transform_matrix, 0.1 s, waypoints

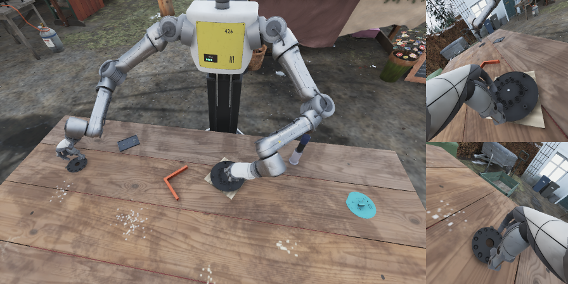R 606 -692 48, 11 2 -99, 18 -98 0, 27, tips 15 21 122, 17 81 123, 7 47 80, -11 44 71. L 589 142 69, -12 -9 -99, -1 100 -9, 18, tips 16 -27 123, 17 -75 124, 6 -47 80, -11 -44 71. Base. Camera 1037 129 870, -62 -12 -78, -17 99 -2
right matrix: 0.978 0.177 0.110 0.606 0.176 -0.984 0.021 -0.692 0.112 -0.001 -0.994 0.048; gripper: 0.027; thumb: 0.015 0.021 0.122; index: 0.017 0.081 0.123; middle: 0.007 0.047 0.080; ring: -0.011 0.044 0.071
left matrix: -0.993 -0.008 -0.119 0.589 0.003 0.996 -0.087 0.142 0.119 -0.087 -0.989 0.069; gripper: 0.018; thumb: 0.016 -0.027 0.123; index: 0.017 -0.075 0.124; middle: 0.006 -0.047 0.080; ring: -0.011 -0.044 0.071
base: 0.000 0.000 0.000

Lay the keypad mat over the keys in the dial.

right matrix: 0.990 -0.050 0.135 0.609 -0.049 -0.999 -0.008 -0.682 0.135 0.002 -0.991 0.044; index: 0.016 0.081 0.123
left matrix: -0.992 -0.008 -0.125 0.589 0.002 0.997 -0.082 0.142 0.125 -0.082 -0.989 0.070; gripper: 0.017
